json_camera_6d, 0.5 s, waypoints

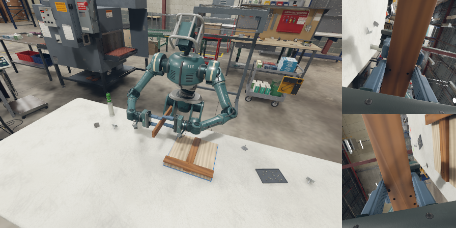R -67 52 1043, 94 23 -26, -4 83 56, 46. L -44 41 1060, -94 -22 26, 4 -83 -56, 46. Base. Camera 1595, 4 -82 -56
{"right": {"position": [-0.067, 0.052, 1.043], "rotation": [-0.345, 0.516, -0.784, -0.043, 0.826, 0.562], "gripper": 0.046}, "left": {"position": [-0.044, 0.041, 1.060], "rotation": [-0.339, 0.520, -0.784, 0.037, -0.825, -0.564], "gripper": 0.046}, "base": [0.000, 0.000, 0.000]}

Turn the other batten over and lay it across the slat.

{"right": {"position": [-0.068, 0.051, 1.044], "rotation": [-0.345, 0.517, -0.783, -0.041, 0.825, 0.563], "gripper": 0.064}, "left": {"position": [-0.044, 0.041, 1.060], "rotation": [-0.340, 0.521, -0.783, 0.036, -0.825, -0.565], "gripper": 0.036}, "base": [0.000, 0.000, 0.000]}
